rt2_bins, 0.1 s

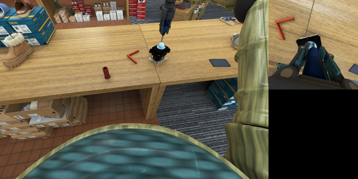R 989 -173 242, 0 0 -100, 20 -98 0, 31. Base. Camera 122 4 656, 59 3 -81, 6 -100 0

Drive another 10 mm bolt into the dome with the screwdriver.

0 128 128 128 128 128 128 255 128 128 128
